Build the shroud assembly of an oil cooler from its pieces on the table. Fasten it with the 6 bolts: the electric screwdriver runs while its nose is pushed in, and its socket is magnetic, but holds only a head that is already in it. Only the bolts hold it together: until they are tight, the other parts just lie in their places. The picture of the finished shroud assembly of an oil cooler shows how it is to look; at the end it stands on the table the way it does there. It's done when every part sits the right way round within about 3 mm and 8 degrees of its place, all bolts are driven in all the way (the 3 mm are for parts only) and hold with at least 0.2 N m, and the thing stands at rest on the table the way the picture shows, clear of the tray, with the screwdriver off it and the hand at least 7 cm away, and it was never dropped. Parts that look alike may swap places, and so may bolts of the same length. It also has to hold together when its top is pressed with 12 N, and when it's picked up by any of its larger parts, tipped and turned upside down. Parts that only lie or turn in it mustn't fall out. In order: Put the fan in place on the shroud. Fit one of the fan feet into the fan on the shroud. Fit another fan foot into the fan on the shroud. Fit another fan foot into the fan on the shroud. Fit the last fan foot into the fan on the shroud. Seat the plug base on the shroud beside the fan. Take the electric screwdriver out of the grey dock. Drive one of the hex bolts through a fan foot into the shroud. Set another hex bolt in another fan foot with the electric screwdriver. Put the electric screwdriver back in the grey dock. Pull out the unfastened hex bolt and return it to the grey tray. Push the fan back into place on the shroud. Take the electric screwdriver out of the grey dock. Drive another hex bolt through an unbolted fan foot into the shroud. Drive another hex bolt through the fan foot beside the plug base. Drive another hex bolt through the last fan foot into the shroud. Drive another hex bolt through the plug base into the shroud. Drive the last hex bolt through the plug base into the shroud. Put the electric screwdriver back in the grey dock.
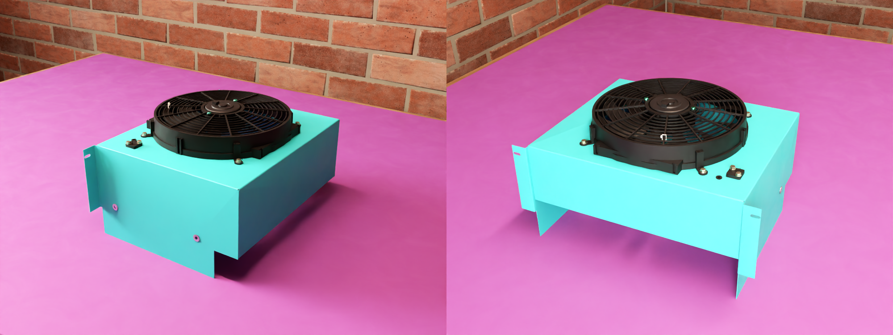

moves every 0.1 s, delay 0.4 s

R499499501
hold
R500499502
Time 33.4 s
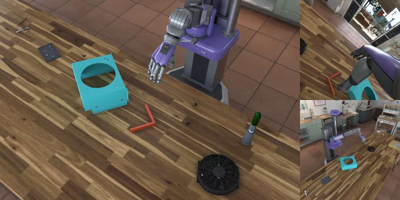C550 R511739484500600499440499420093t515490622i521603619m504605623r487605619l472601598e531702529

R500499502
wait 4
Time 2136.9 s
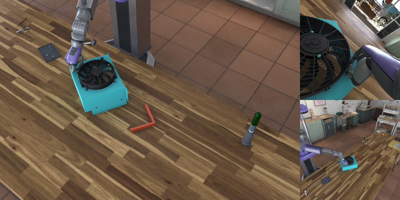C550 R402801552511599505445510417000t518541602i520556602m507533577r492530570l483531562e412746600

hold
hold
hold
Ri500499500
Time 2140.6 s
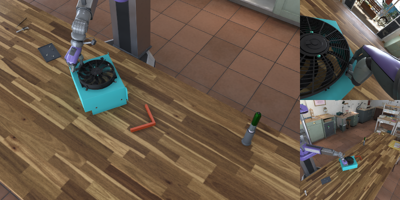C550 R402800552511599505445510417000t518540603i520555602m507533577r492530570l483531562e412746600

hold
hold
Rt500503498i500497499
hold
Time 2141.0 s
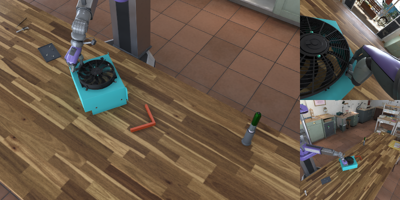C550 R402800552511599505445510417000t518540603i520555602m507533577r492530570l483531562e412746600

hold
Rt500504498
Rr499499498
R500499501m500500499r499499497
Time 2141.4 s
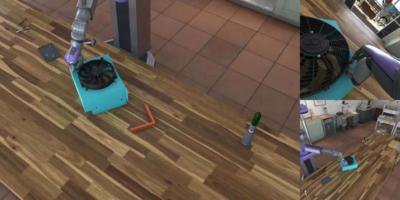C550 R402800553511599505445510417000t518540603i520555602m507533577r492530570l483531562e412746600

Rt500505497i501497499m500500498l500500499
Rm500500497r500500496
Rt500504497l501500499
hold
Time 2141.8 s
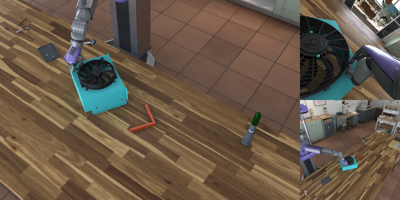C550 R402800553511599505445510417000t518540604i520555602m507533577r492530569l483531562e412746600

Rt500505497
hold
hold
Ri500496498m500499499r500500498l501500500
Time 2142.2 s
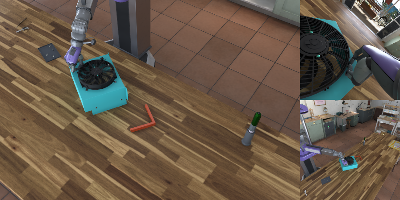C550 R402800553511599505445510417000t518540604i520555602m507533574r492529567l483531560e412746600

hold
Rt501505497
R499499502
R499498502
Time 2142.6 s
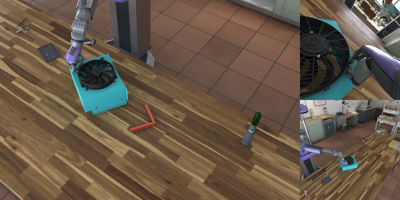C550 R402800553511599505445510417000t518540604i520555602m507533574r492529567l483531559e412746600

hold
Rt500506496r499500498
Rm500500499l501500500
Ri501495498m500500498r500500497l500500499
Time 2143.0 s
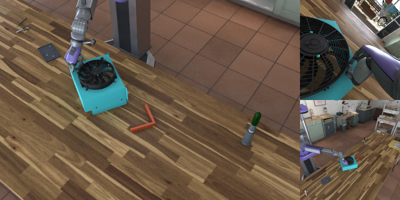C550 R402800553511599505445510417000t518540604i520555602m507532573r492529566l483531559e412746600

hold
Rt500507495m500500498
Ri501495497l501500500
hold
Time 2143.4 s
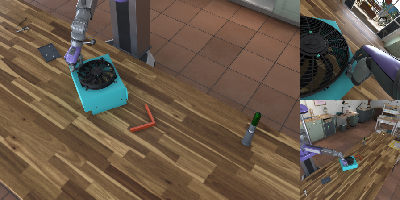C550 R402800553511599505445510417000t518540604i520555602m507532572r492529565l483531558e412746600

Rt501507495l501500500
hold
hold
hold
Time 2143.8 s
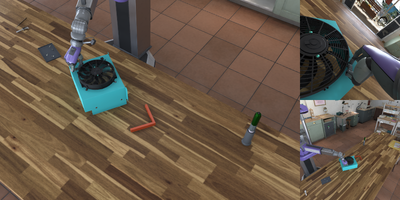C550 R402800553511599505445510417000t518540604i520555603m507532570r492529564l483531557e412746600

hold
hold
hold
hold
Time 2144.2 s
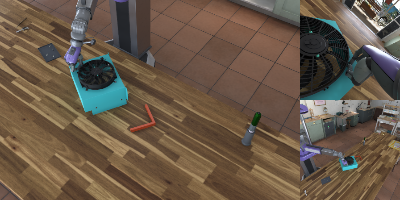C550 R401800553511599505445510417000t518540604i520555603m507532570r492529564l483531557e412746600

hold
hold
hold
hold
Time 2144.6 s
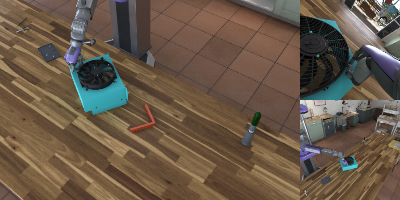C550 R402800553511599505445510417000t518540604i520555603m507532570r492529564l483531557e412746600

hold
hold
hold
hold
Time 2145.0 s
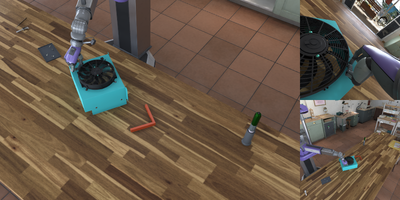C550 R402800553511599505445510417000t518540604i520555603m507532570r492529564l483531557e412746600

hold
Ri500496498
hold
Ri501496498
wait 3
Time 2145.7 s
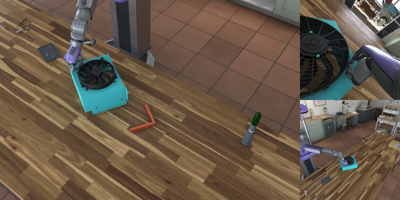C550 R402800553511599505445510417000t517540604i519555603m507532570r492529564l483531557e412746600

hold
hold
hold
hold
Rt502508494
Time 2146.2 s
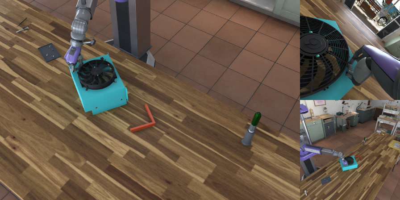C550 R402800553511599505445510417000t518540604i520555603m507532570r492529564l483531557e412746600

hold
hold
Rt501507495
Rt501503498i500498499
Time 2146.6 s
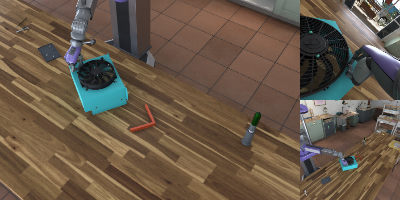C550 R402800553511599505445510417000t518540604i520555603m507532570r492529564l483531557e412746600

Rt500499500i500501500r500501500
Rr499500500
Ri500501500r500499500
Rt500498500i500502500m500500501r500500501l500500501
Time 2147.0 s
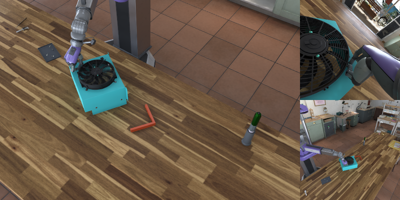C550 R402800553511599505445510417000t518540604i520555603m507532570r492529564l483531557e412746600

Rt500494500i499505501m500501506r500500503l500500502
Rt500491501i498508502m500502509r499501506l500500508
Rt500493501m500502509l500500506
Rt500497500i499504501m500502506r500500506l500501509
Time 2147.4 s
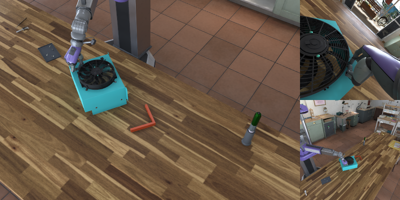C550 R402800553511599505445510417000t518539604i520556603m507532570r492529565l483531557e412746600

Rr500500505
Rm499501503r500500504l500501505
Rm499501503r499501503
Rm500501503l500501502
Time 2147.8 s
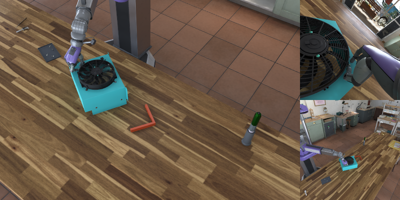C550 R402800553511599505445510417003t518531605i518564605m507535580r492530572l482531564e412746600

Rm500501503r500501501l500501502
Rt500499500r500501501
Rm500500502
hold
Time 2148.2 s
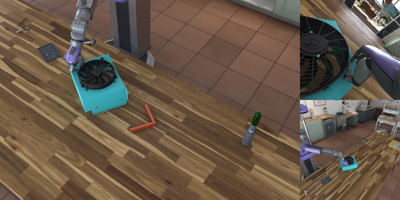C550 R402800553511599505445510417004t518532604i518564605m506536584r491531577l482532569e412746600

Rm500500501
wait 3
R500498501499500501500
R501496501498498504500
R501494501496497506500
R501493502496497507500
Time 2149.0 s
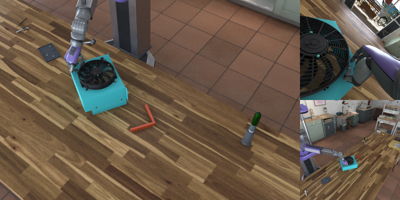C550 R402800553511599505445510417004t518531604i518564605m506536586r491531578l482532570e412746600

R500494502496498506500
hold
hold
hold
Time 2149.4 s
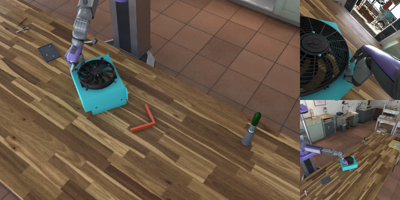C550 R402798553503600501447502415004t518531604i518564605m506536586r491531578l482532570e414745603

hold
R500499501
hold
hold
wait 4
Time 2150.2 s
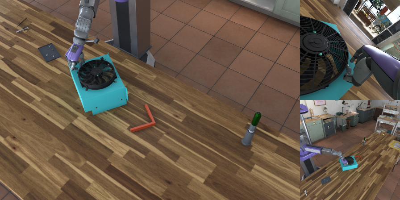C550 R402798553500600499448499415004t518531604i518564605m506536586r491531578l482532570e415746604

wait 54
R500500501
R500504501
R499507501
R499506501
R499504501
R499503501
R499502501
hold
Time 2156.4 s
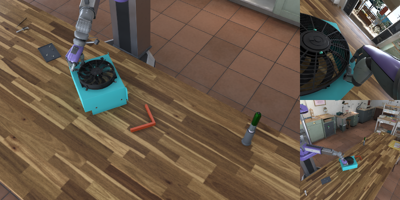C550 R402800553500600499448499415004t518531604i518564605m506536586r491531578l482532570e415748603

R500499501
hold
hold
hold
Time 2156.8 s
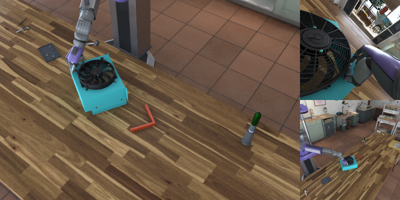C550 R401801553500600499448499415004t518531604i518564605m506536586r491531578l482532570e415749603

hold
hold
hold
R500500501
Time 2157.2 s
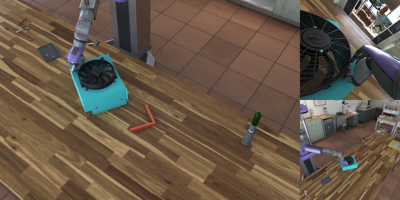C550 R402801553500600499448499415004t518531604i518564605m506536586r491531578l482532570e415749603

hold
hold
Ri500500501
hold
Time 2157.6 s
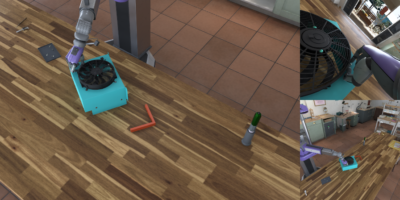C550 R402801553500600499448499415004t518531604i518564605m506536586r491531578l482532570e415749603

hold
hold
hold
hold
